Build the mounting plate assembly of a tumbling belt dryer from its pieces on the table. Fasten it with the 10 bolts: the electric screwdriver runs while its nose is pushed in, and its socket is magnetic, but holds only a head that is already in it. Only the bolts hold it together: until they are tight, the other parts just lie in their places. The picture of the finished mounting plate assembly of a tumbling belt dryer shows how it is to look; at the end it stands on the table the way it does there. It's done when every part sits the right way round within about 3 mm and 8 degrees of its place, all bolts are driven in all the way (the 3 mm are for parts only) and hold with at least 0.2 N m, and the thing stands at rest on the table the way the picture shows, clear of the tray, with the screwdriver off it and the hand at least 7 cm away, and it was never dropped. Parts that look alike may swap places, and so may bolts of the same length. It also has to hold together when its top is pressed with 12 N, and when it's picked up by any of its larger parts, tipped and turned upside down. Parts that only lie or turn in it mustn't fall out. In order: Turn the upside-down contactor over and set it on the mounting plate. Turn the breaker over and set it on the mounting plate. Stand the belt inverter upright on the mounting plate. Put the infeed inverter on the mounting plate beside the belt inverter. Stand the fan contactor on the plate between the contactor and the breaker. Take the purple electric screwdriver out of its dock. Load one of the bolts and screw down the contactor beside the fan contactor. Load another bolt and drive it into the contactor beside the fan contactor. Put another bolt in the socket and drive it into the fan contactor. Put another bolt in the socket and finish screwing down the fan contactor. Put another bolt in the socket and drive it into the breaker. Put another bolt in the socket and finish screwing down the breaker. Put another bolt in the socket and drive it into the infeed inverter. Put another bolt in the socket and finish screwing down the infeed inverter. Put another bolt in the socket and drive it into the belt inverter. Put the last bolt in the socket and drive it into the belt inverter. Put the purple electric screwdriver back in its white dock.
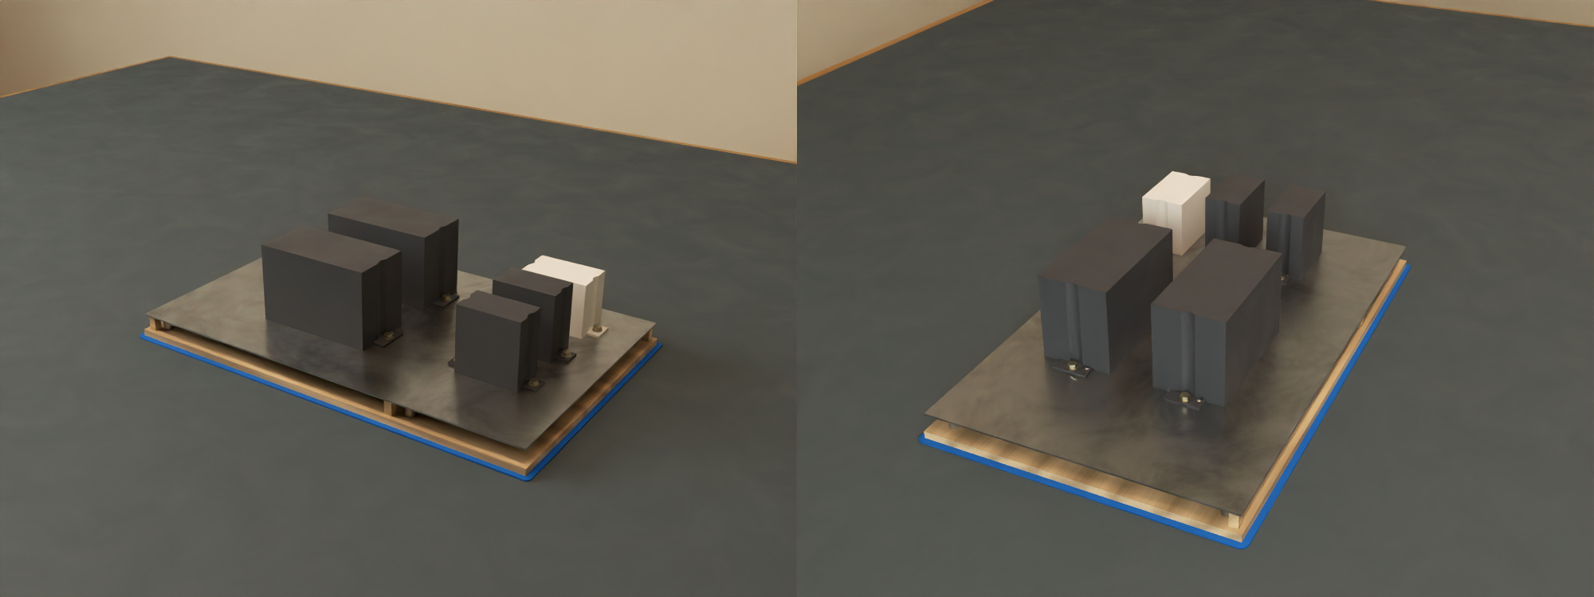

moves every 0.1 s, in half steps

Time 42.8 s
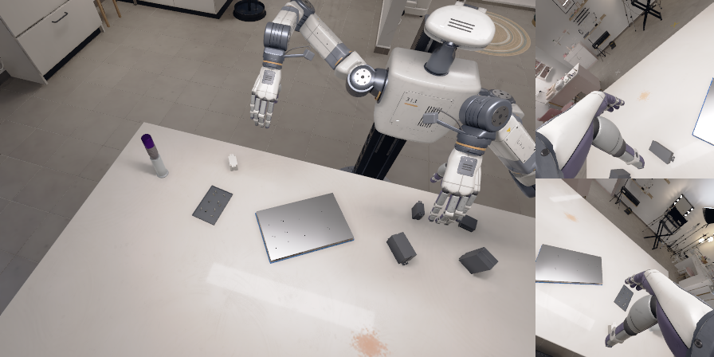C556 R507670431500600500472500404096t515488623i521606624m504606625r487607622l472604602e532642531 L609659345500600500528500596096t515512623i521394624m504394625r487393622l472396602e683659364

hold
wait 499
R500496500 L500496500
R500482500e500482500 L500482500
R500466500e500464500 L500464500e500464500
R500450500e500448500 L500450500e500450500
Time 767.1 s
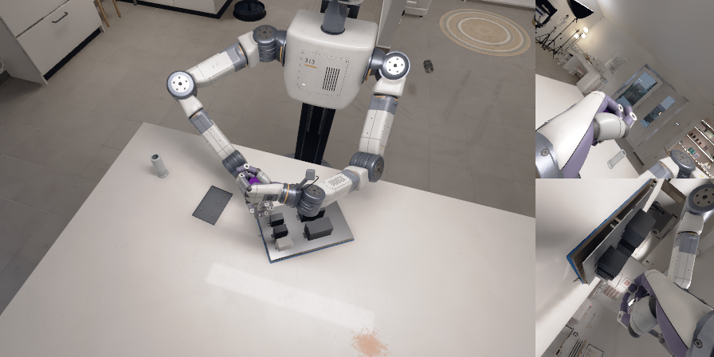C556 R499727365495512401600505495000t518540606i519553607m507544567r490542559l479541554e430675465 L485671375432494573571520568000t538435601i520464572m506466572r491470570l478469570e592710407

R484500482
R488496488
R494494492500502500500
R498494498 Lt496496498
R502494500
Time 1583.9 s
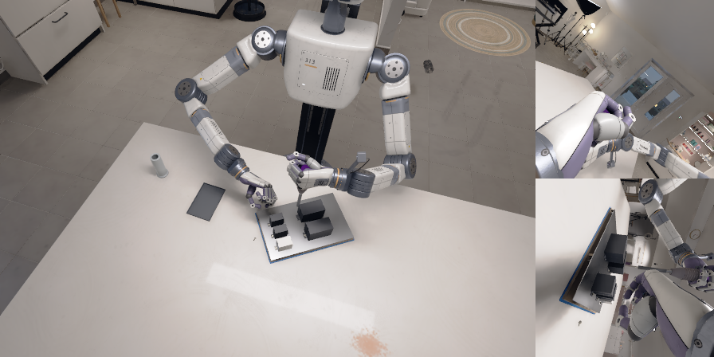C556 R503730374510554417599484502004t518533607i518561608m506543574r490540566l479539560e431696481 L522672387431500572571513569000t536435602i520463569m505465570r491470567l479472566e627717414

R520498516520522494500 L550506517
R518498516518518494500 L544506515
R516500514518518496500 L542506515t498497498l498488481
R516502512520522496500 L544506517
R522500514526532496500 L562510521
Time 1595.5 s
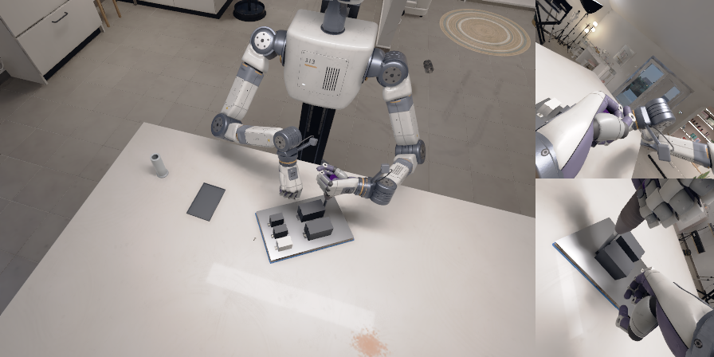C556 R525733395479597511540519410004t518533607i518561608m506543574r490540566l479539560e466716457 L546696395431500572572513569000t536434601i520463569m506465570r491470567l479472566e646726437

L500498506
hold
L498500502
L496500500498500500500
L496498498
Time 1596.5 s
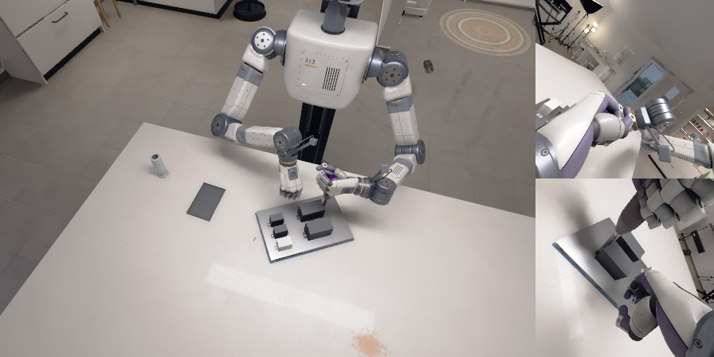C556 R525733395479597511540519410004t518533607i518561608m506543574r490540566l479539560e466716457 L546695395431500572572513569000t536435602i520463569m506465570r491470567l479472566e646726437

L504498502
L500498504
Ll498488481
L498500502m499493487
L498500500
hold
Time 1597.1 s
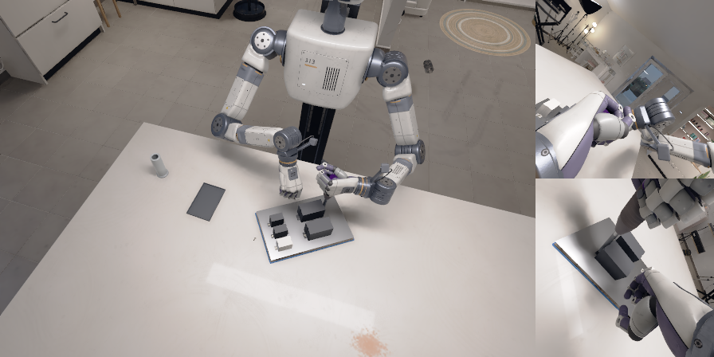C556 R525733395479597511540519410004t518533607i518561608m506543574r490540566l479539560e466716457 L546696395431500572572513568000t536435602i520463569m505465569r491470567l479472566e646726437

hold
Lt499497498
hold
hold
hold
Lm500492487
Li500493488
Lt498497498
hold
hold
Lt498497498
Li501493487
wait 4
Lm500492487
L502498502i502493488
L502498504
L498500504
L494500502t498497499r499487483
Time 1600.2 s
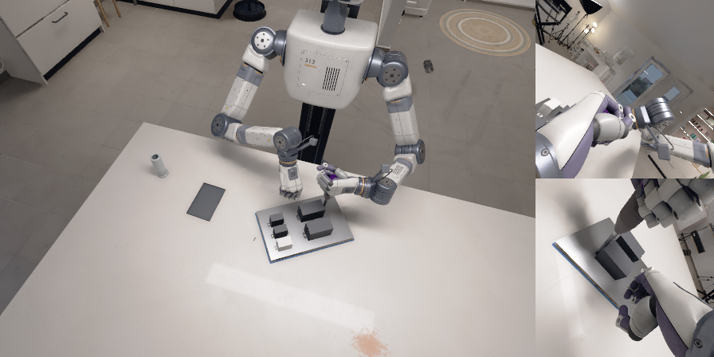C556 R525733395479597511540519410004t518533607i518561608m506543574r490540566l479539560e466716457 L546696396431500572572513569000t536435602i520463569m506465570r491470567l479472566e646726438

L496500504
hold
L496500498
hold
L498498496t499496498
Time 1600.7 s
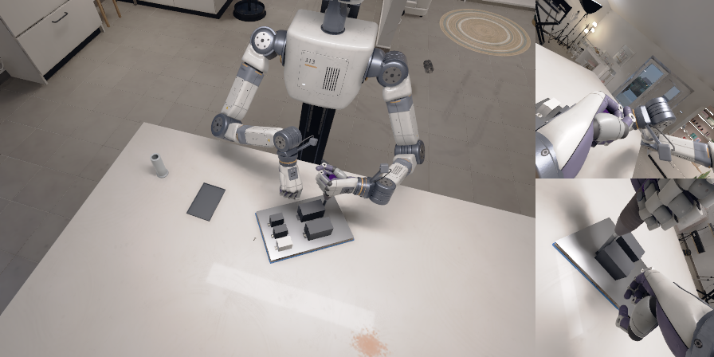C556 R525733395479597511540519410004t518533607i518561608m506543574r490540566l479539560e466716457 L545696395431501572572513569000t536435602i520463569m506465570r491470567l479472566e646726437

L500498496
L502498498
hold
L502498502r498487483
hold
L500498504
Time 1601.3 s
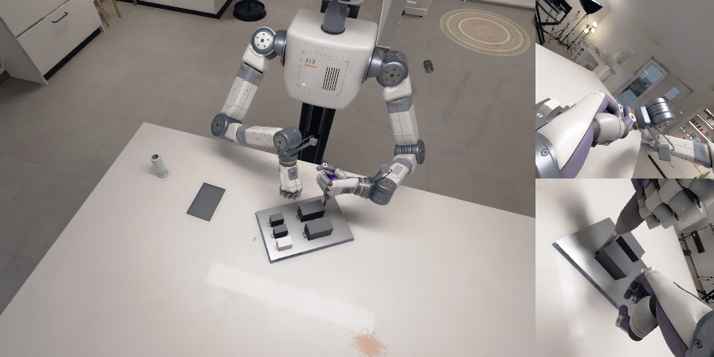C556 R525733395479597511540519410004t518533607i518561608m506543574r490540566l479539560e466716457 L546696395431500572572513569000t536435602i520463569m506465570r491470567l479472566e646726437

hold
L498500502
hold
L500500498
Lt498497497
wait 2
Li500493488
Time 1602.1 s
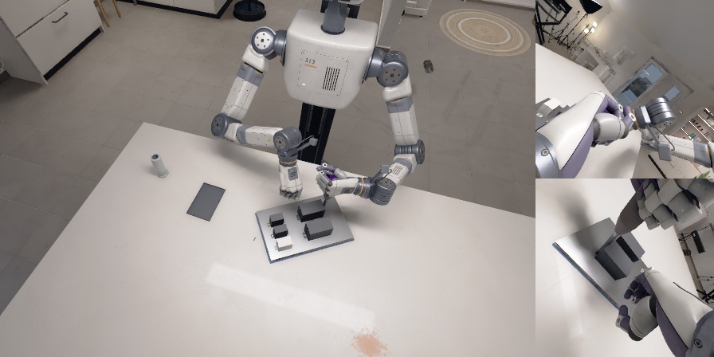C556 R525733395479597511540519410004t518533607i518561608m506543574r490540566l479539560e466716457 L546696395431500572572513569000t536435602i520463569m506465570r491470567l479472566e646726438

Lt498497499
hold
hold
hold
Lt498497499i501493487
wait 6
L500498502
Li502493487
L502498504
hold
L498500504t498496498
L494500502
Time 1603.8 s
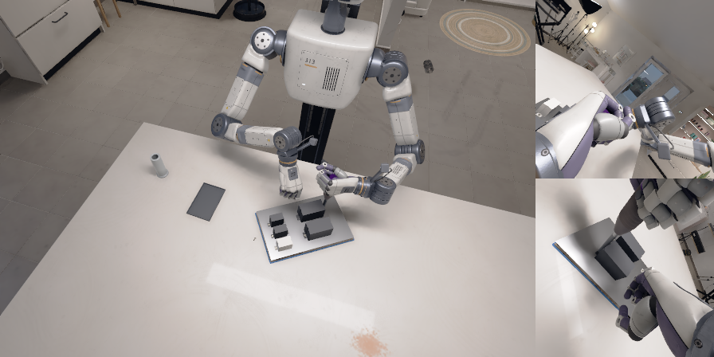C556 R525733395479597511540519410004t518533607i518561608m506543574r490540566l479539560e466716457 L546696396431501572572513568000t536435602i520463569m506465570r491470567l479472566e646726438

L494500498
L496498496
L498498496t498496497
L502498496
L504498496
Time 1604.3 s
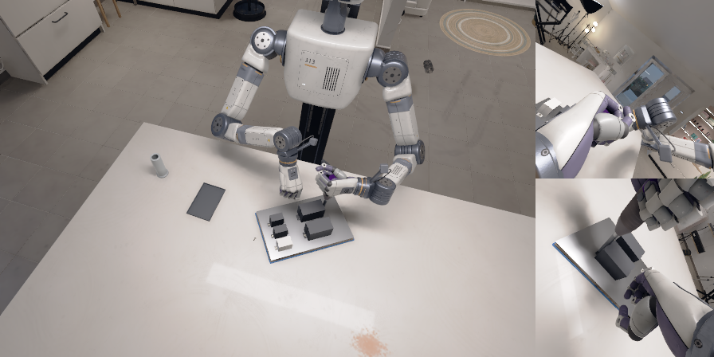C556 R525733395479597511540519410004t518533607i518561608m506543574r490540566l479539560e466716457 L545696395431501572572513569000t536435601i520463569m506465570r491470567l479472566e646726437

L504498498r499487483
L504498502
L504500504i501493488
L502500506
L498498504t499497498
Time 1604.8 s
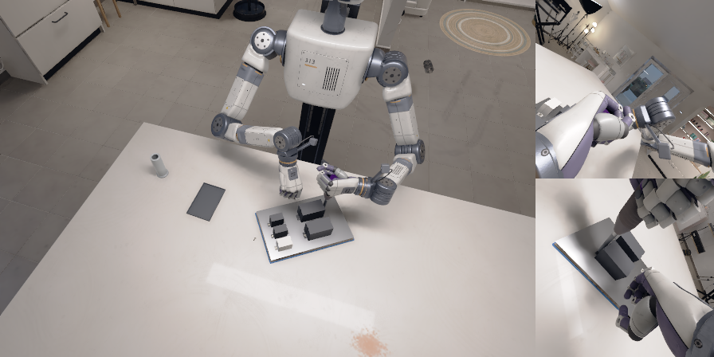C556 R525733395479597511540519410004t518533607i518561608m506543574r490540566l479539560e466716457 L546696396431500572572513569000t536434601i520463569m506465570r491470567l479472566e646726438

L494498504
L494498500
Lm499492488l499487481
L498498498
L498498496
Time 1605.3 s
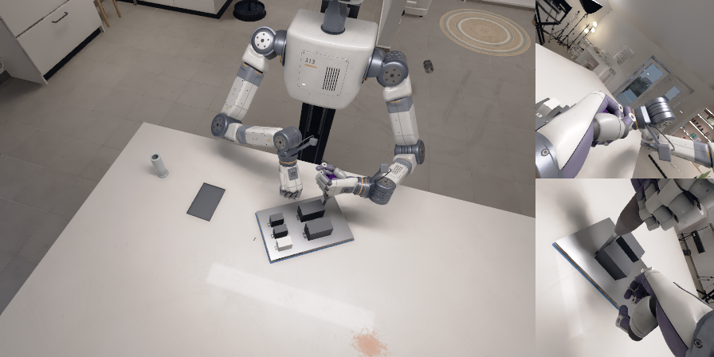C556 R525733395479597511540519410004t518533607i518561608m506543574r490540566l479539560e466716457 L545696396431501572572513569000t536434601i520463569m505465570r491470567l479472566e646726438

L500498496t498497499
L502498498i501493487m500492488
hold
L502500502l498488481
L502500504r498487483
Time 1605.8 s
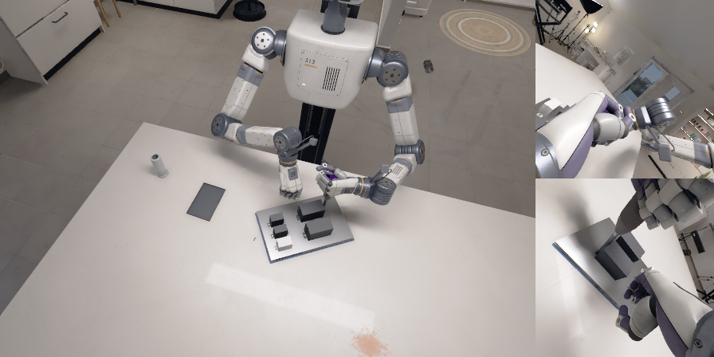C556 R525733395479597511540519410004t518533607i518561608m506543574r490540566l479539560e466716457 L546696395431501572572513569000t536435602i520463569m505465570r491470567l479472566e646726437

L500498504
hold
L498498500
hold
hold
L500500500
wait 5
Ll498487482
hold
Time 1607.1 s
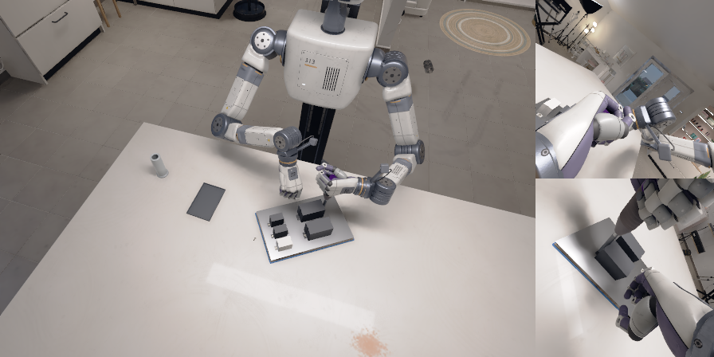C556 R525733395479597511540519410004t518533607i518561608m506543574r490540566l479539560e466716457 L546696395431501572572513569000t536435602i520463569m505465570r491470567l479472567e646726438

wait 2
Ll499488481
Ll498488481
Ll499488481
Ll498488481
L500496500
L502492502
L502488502
L500488500
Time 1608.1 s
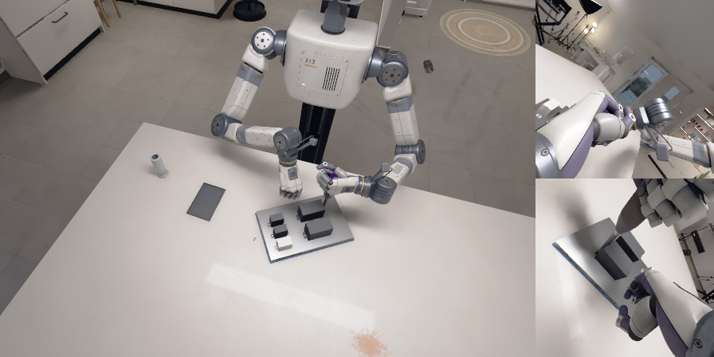C556 R525733395479597511540519410004t518533607i518561608m506543574r490540566l479539560e466716457 L546695396431501572572513568000t536435602i520463569m505465570r491470567l479472567e646726437

L498490500m500492488
L500492500
L500492502
Lt498496498l499488481
L500496500
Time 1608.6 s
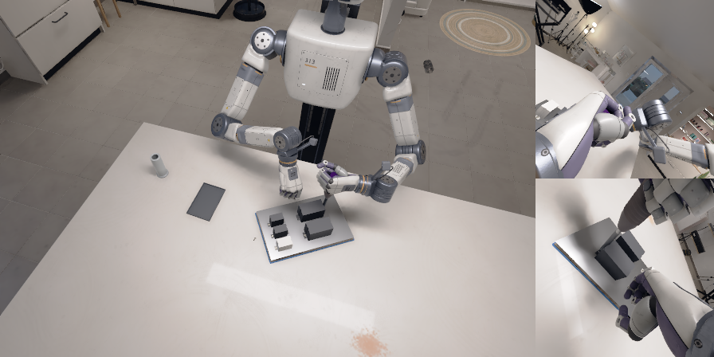C556 R525733395479597511540519410004t518533607i518561608m506543574r490540566l479539560e466716457 L546693396431501572572513568000t536435602i520463569m505465570r491470567l479471567e646725437

hold
hold
hold
Ll498488480
hold
Lr499487483
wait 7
Ll499488480
hold
hold
hold
Lt498497497
hold
hold
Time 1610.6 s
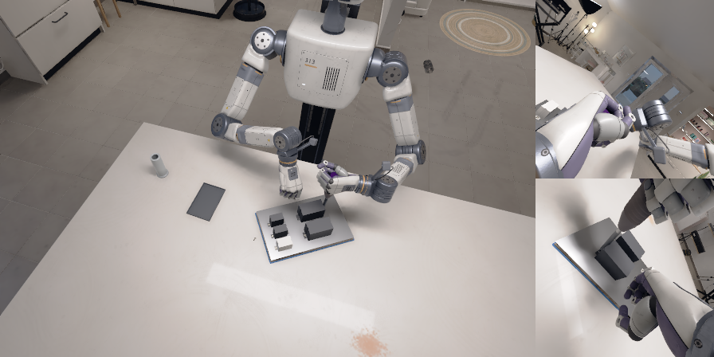C556 R525733395479597511540519410004t518533607i518561608m506543574r490540566l479539560e466716457 L546693396431501572572513568000t536434601i520463569m505465570r491470567l479472566e646725437

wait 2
Lt498497499
Lr498487483l498488480
hold
Lt498497499l499488480
L500500502l498488480
L500502502
L500504502
L500506502
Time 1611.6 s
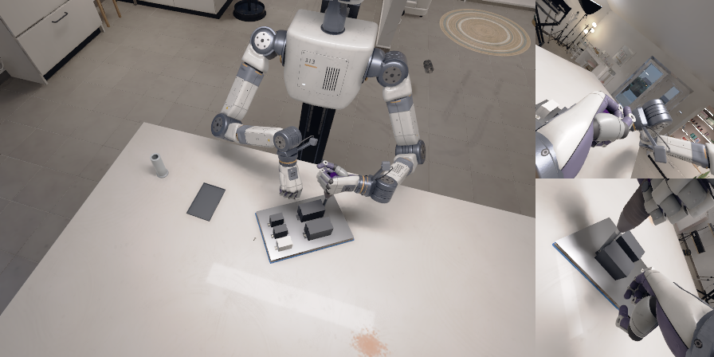C556 R525733395479597511540519410004t518533607i518561608m506543574r490540566l479539560e466716457 L546694396431501572572513568000t536435602i520463569m505465570r491470567l479472566e646726437

L502508502l499488480
L502506500
L500504500
L500502500
L500502502
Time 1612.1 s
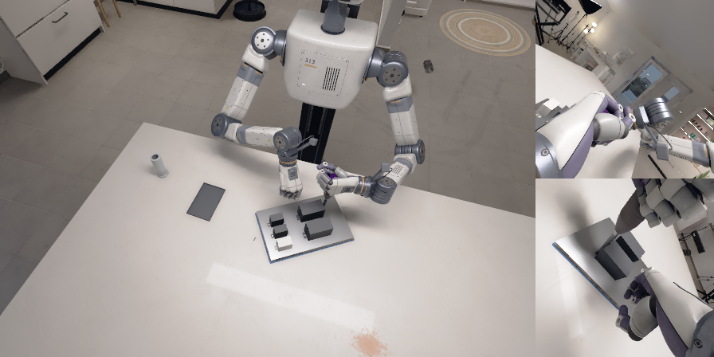C556 R525733395479597511540519410004t518533607i518561608m506543574r490540566l479539560e466716457 L546695396431500572572513568000t536435602i520463569m505465570r491470567l479472566e646726438

L500502500
L500502500
L500502502
L502502504
L502502504
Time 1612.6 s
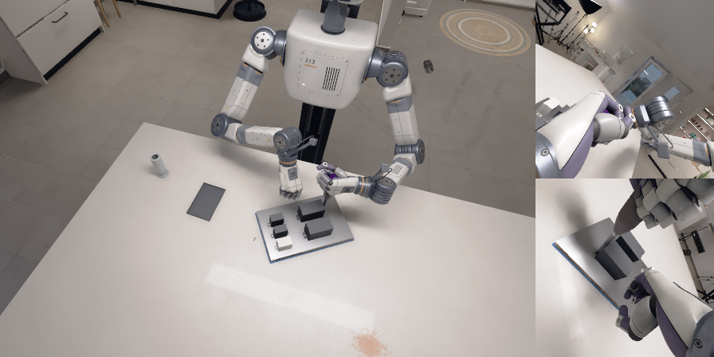C556 R525733395479597511540519410004t518533607i518561608m506543574r490540566l479539560e466716457 L546696396431501572572514568000t536435602i520463569m505465570r491470567l479472566e646726438

L502502504
L498502502
L494502502
L494502498t499496498
L498502496
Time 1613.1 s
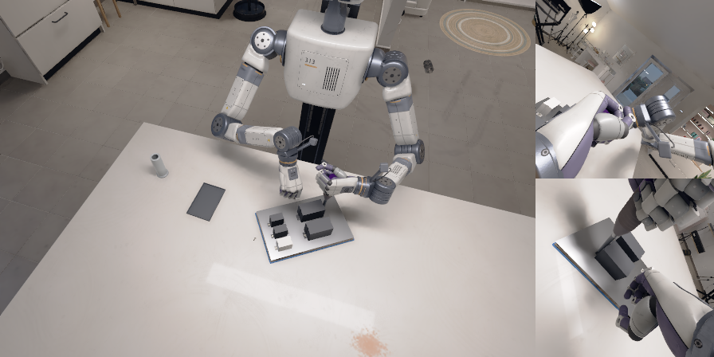C556 R525733395479597511540519410004t518533607i518561608m506543574r490540566l479539560e466716457 L546697396431501572572513568000t536435602i520463569m505465570r491470567l479472566e646726438

L502502496
L504502498
L504500500
L504500502
L502500502
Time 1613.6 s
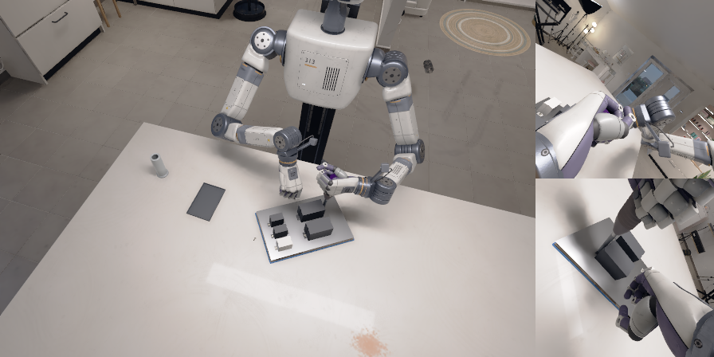C556 R524733395479597511540519410004t518533607i518561608m506543574r490540566l479539560e466716457 L546696396431501572572514568000t536435602i520463569m506465570r491470567l479472566e646726438

L498500502
hold
L496500500t498496497
L498500498m500492487
L500500498
hold
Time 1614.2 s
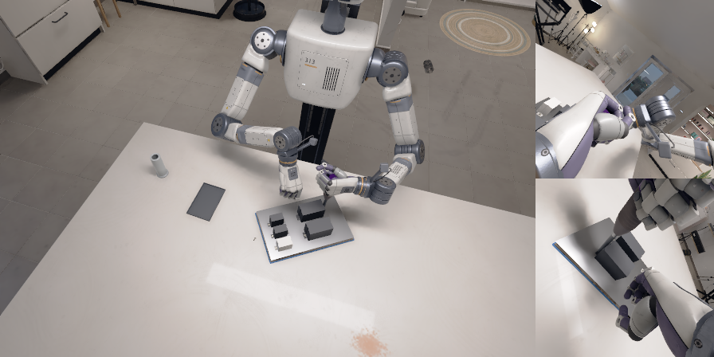C556 R525733395479597511540519410004t518533607i518561608m506543574r490540566l479539560e466716457 L546697396431501572572513568000t536434601i520463569m506465569r491470567l479472566e646726438

L502500500
hold
Lt498497499r499487483
hold
hold
hold
hold
hold
Ll498488481
hold
hold
hold
Li500493487
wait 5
Li501493487
hold
hold
Lr498487483l499488480
Lm499492488
hold
hold
hold
hold
Li502493487m500492488
hold
hold
hold
hold
Ll498488481
hold
hold
L500504500
Li501493488
hold
L500506500
hold
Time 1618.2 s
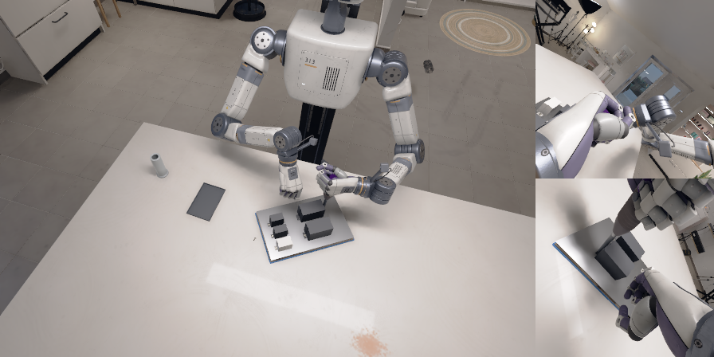C556 R525733395479597511540519410004t518533607i518561608m506543574r490540566l479539560e466716457 L546697396431502572572514568000t536435602i520463569m505465570r491470567l479472566e646726439

hold
hold
L500504498502500500500
L500506498
Ll499488480
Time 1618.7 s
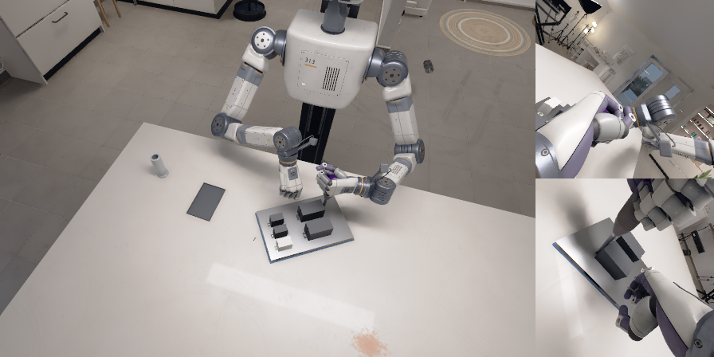C556 R525733395479597511540519410004t518533607i518561608m506543574r490540566l479539560e466716457 L546697396431502572572513568000t536435602i520463569m505465570r491470567l479472566e646726439

Lt498497497m500492488
hold
hold
hold
L500506500t498497499
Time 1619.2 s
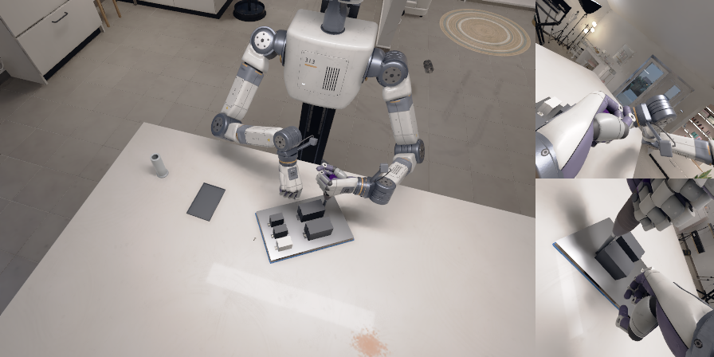C556 R525733395479597511540519410004t518533607i518561608m506543574r490540566l479539560e466716457 L546697396431502572572513568000t536434601i520463569m506465570r491470567l479472566e646726439

hold
hold
Lt498497499l498488480
hold
L500506498
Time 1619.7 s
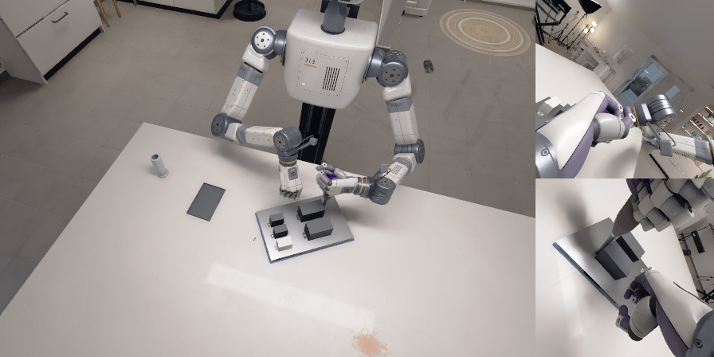C556 R525733395479597511540519410004t518533607i518561608m506543574r490540566l479539560e466716457 L546697397431502572572514568000t536435602i520463569m506465570r491470567l479472566e646726439

Li500493487
hold
hold
hold
hold
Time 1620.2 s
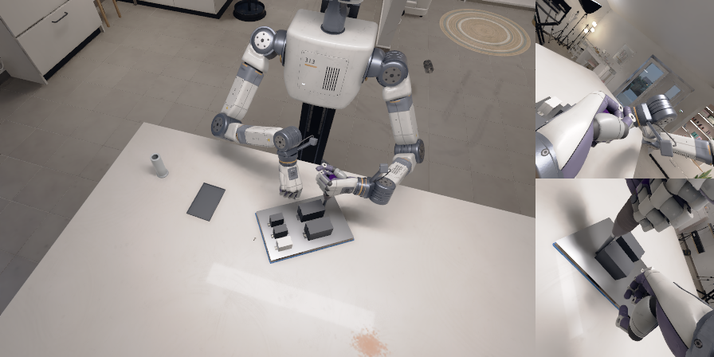C556 R525733395479597511540519410004t518533607i518561608m506543574r490540566l479539560e466716457 L546698396431502572572513568000t535435602i519463569m506465570r491470567l479472566e646726439

L502506500i501493487
hold
hold
hold
hold
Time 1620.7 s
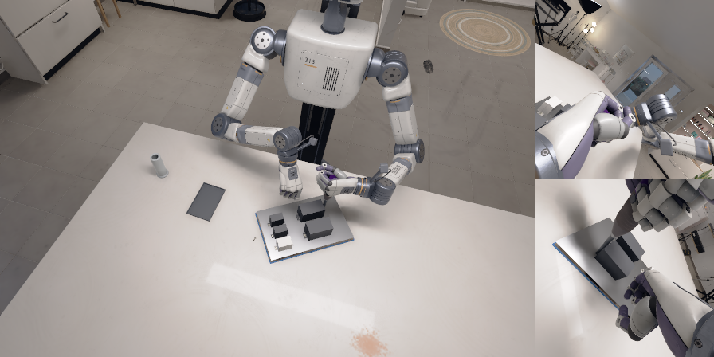C556 R525733395479597511540519410004t518533607i518561608m506543574r490540566l479539560e466716457 L546698397431502572572514568000t535435602i520463569m506465570r491470567l479472566e646727439

Le468524518
L500506498
hold
hold
Lt499496498
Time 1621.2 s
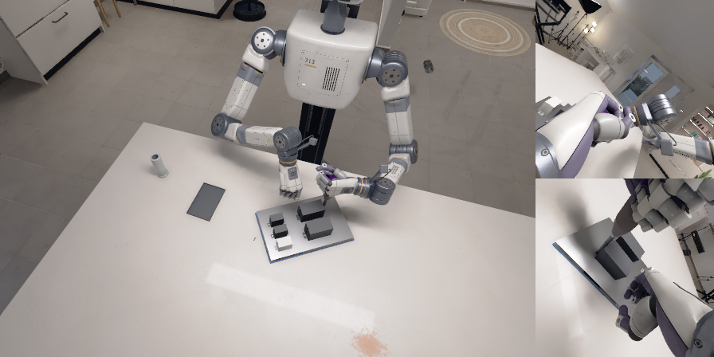C556 R525733395479597511540519410004t518533607i518561608m506543574r490540566l479539560e466716457 L546698396431502572572514568000t535435602i520463569m506465570r491470567l479472566e642729441

hold
L500506500
Li502493487r499487484
hold
hold
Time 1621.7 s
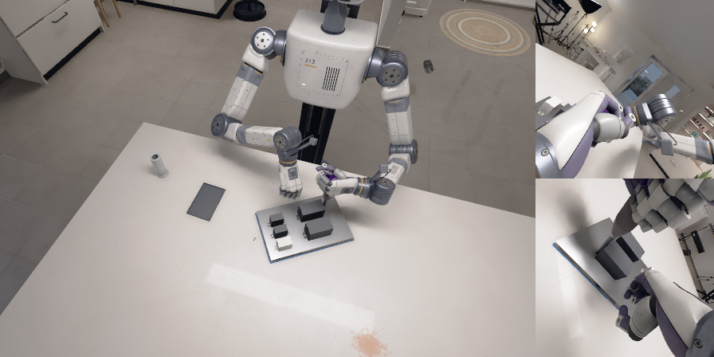C556 R525733395479597511540519410004t518533607i518561608m506543574r490540566l479539560e466716457 L546698396431502572572514568000t536435602i520463569m506465570r491470567l479472566e642729441

L500506498
Ll499488480
hold
hold
Li501493487r498488483
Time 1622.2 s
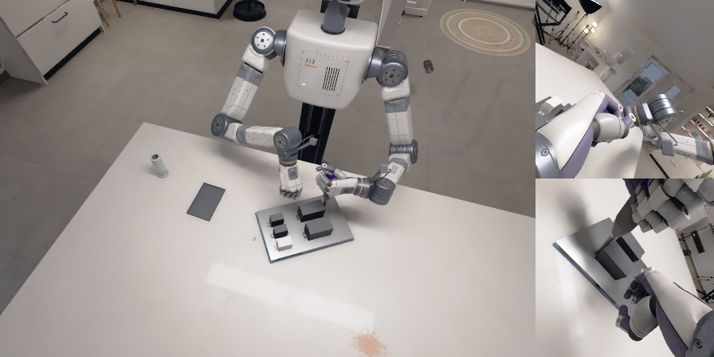C556 R525733395479597511540519410004t518533607i518561608m506543574r490540566l479539560e466716457 L546698396431502572572513568000t536435602i520463569m506465570r491470567l479472566e642729441

hold
Ll498488480
Lm500493487
hold
hold
hold
Li500493487
hold
hold
Lt498496498
hold
hold
hold
hold
Li501493487
Lm499492488
Lr499488482
hold
Lt498497497
hold
hold
hold
Lt498497499
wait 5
Li502493488m500493487
hold
hold
hold
L500506500
Lr498488483
Li501493487
hold
hold
hold
Lm500492488
hold
hold
hold
hold
Lt498497499
Li500493487
hold
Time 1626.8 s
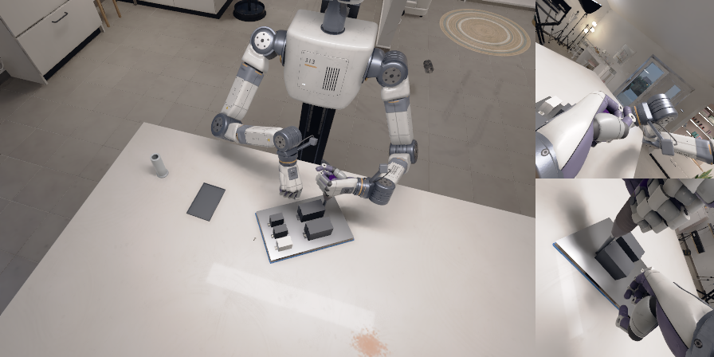C556 R525733395479597511540519410004t518533607i518561608m506543574r490540566l479539560e466716457 L546698397431502572572513568000t536435602i520463569m506465569r491470567l479472566e642729441

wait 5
Li501493487
Lt499496498
hold
hold
Lt498496497
hold
hold
Lr499488483
hold
hold
hold
hold
Li502493488
hold
hold
hold
Lt498497499
hold
Li501493487
L502506498
hold
Lm499492488
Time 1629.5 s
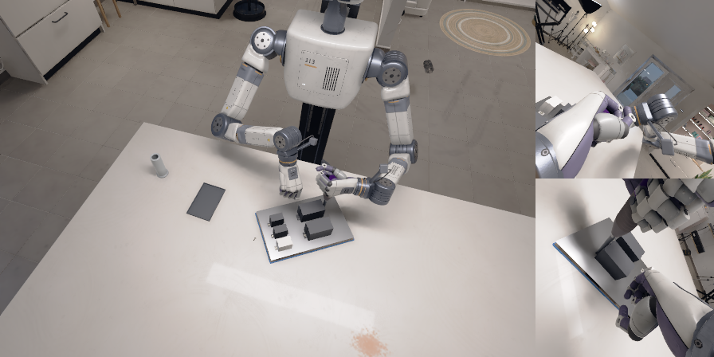C556 R524733395479597511540519410004t518533607i518561608m506543574r490540566l479539560e466716457 L546698396431502572572514568000t536435602i520463569m505465569r491470567l479472566e642729441

L500504498
L500502498t498496498
L500498500
L500494500
L500488500
L500482500i501493487
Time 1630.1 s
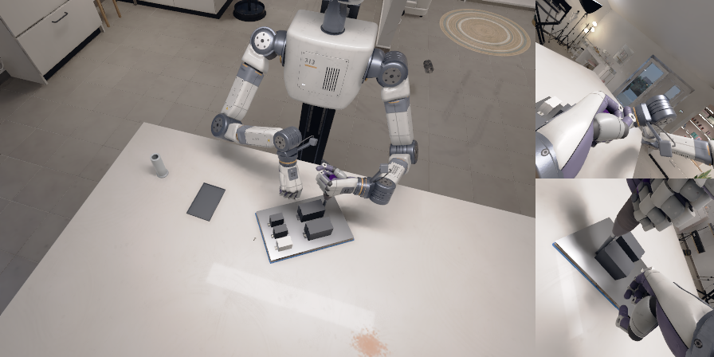C556 R525733395479597511540519410004t518533607i518561608m506543574r490540566l479539560e466716457 L546697396431501572572513568000t536435602i520463569m505465570r491470567l479472566e642729440

L502468502t498496497
L504458502
L504442500
L502430498r498488483
L490430492
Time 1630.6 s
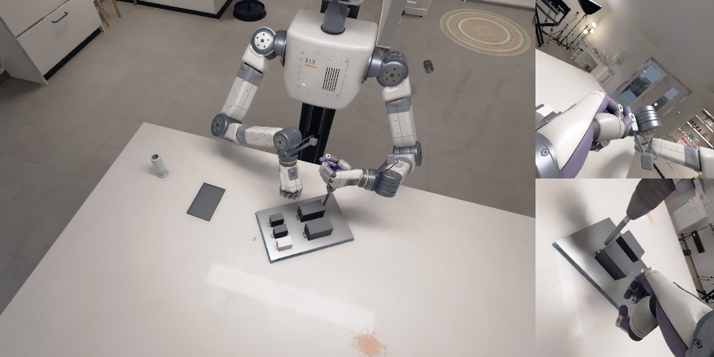C556 R525733395479597511540519410004t518533607i518561608m506543574r490540566l479539560e466716457 L546683396431500572572513568000t536434601i520463569m505465569r491470567l479472566e643726436

L476436484m500492487
L454452471498500498500
L437464459500500496500
L429476453
L431480453
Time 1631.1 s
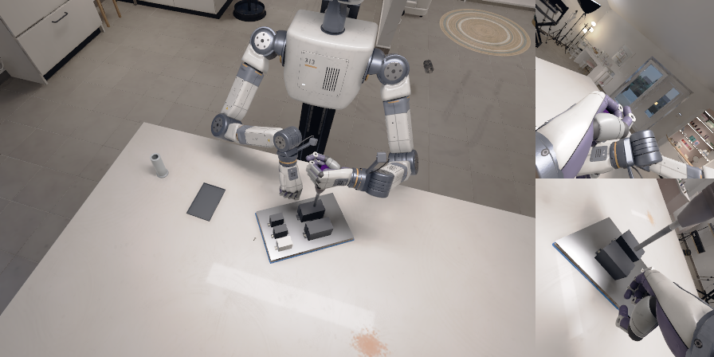C556 R524733395479597511540519410004t518533607i518561608m506543574r490540566l479539560e466716457 L533673387431501573572512568000t536434601i520463569m505465569r491470567l479472566e633721421

L446484463
L464488476498500498500
L482494488
Lt498497499
Li500493488
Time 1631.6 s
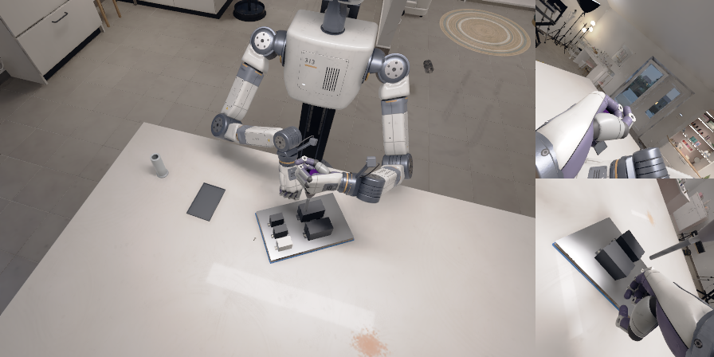C556 R525733395479597511540519410004t518533607i518561608m506543574r490540566l479539560e466716457 L526671383432501573573512568000t536435602i520463569m505465569r491470567l479472566e625718414

L502500500498498498500m500492488
Lr499488483
L500498500
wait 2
Li501493487
R496500496500498500500
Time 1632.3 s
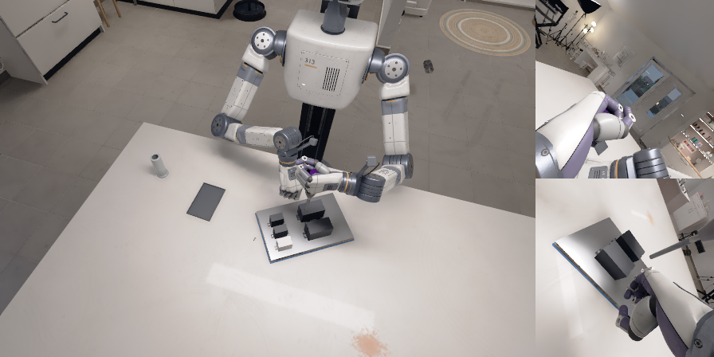C556 R524733395479597511540519410004t518533607i518561608m506543574r490540566l479539560e466716457 L526671382431502573572512568000t535435602i520463569m505465569r491470567l479472566e625718414

R490500488498496498500
R478498474498490494500
R467498458496484490500
R453498443496480488500
R443498433494476486500 Lt499496497i502494487
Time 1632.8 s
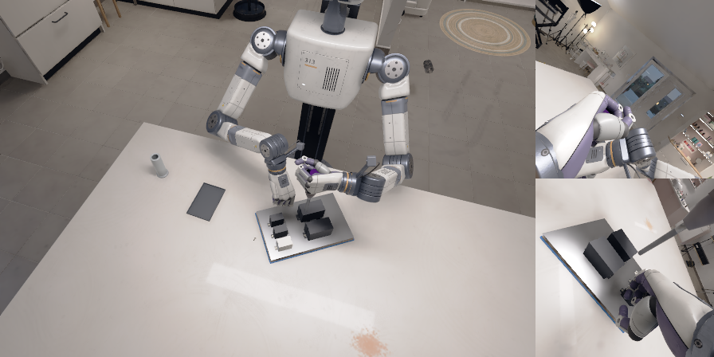C556 R517733385485599507552514416004t518533607i518561608m506543574r490540566l479539560e461714458 L526671382431502573572512568000t536435602i520463569m505465569r491470567l479472566e625718414

R439500429494472486500
R435502427494472486500
R439510429494472484500
R443520429492472484500 Lt498497498
R449534435492472484500
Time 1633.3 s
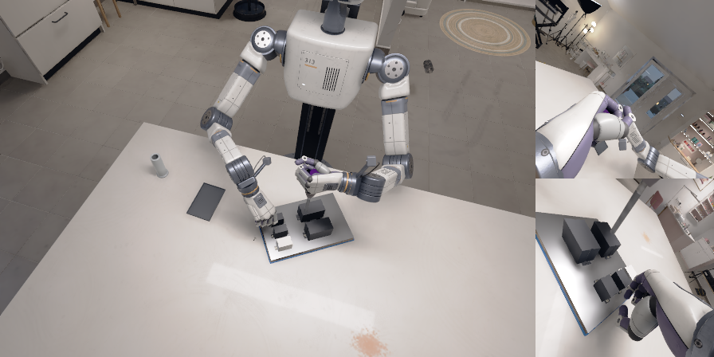C556 R502736366497600500572502431004t518533607i518561608m506543574r490540566l479539560e457708456 L526671382431502572572512568000t536435601i520463569m505465569r491470567l479472566e625718414

R455544443494474486500
R463550458494478488500 Li501493488
R472548472494484492500
R482540484496490496500 Ll499488481
R494528490498494498500 Lt498497499
